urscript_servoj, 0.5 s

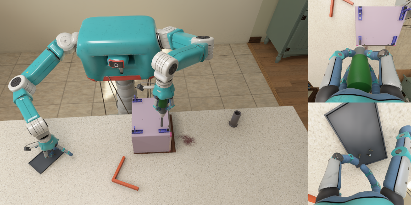R joints 57 53 -49 82 73 -92 -128, 531 -331 33, 0 0 -100, -96 29 0, 9, tips 0 -11 111, 96 0 109, 0 11 111, -96 0 108. L joints 110 50 -72 69 -71 107 -89, 527 206 354, 0 -1 -100, -71 -71 1, 28, tips 0 23 122, 21 0 123, 0 -18 122, -21 0 122. Torso joints 365. Base. Camera 1139 148 1088, -65 2 -76, 5 100 -1
servoj([0.9985, 0.9255, -0.8497, 1.4379, 1.2746, -1.6125, -2.2320]) # right
rq_move(237) # right
set_thumb([0.000, -0.011, 0.111]) # right
set_index([0.096, 0.000, 0.109]) # right
set_middle([0.000, 0.011, 0.111]) # right
set_ring([-0.096, 0.000, 0.108]) # right
servoj([1.9139, 0.8763, -1.2627, 1.2104, -1.2473, 1.8737, -1.5504]) # left
rq_move(198) # left
set_thumb([0.000, 0.023, 0.122]) # left
set_index([0.021, 0.000, 0.123]) # left
set_middle([0.000, -0.018, 0.122]) # left
set_ring([-0.021, 0.000, 0.122]) # left
set_torso([0.365])
set_base([0.000, 0.000, 0.0000])

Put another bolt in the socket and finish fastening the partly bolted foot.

servoj([1.0091, 0.9359, -0.8749, 1.4427, 1.2923, -1.5916, -2.5785]) # right
set_ring([-0.096, 0.000, 0.109]) # right
servoj([1.9162, 0.8759, -1.2620, 1.2092, -1.2466, 1.8758, -1.5500]) # left
rq_move(229) # left
set_thumb([0.000, -0.002, 0.108]) # left
set_index([-0.019, -0.004, 0.093]) # left
set_middle([0.000, 0.020, 0.090]) # left
set_ring([0.017, -0.004, 0.094]) # left
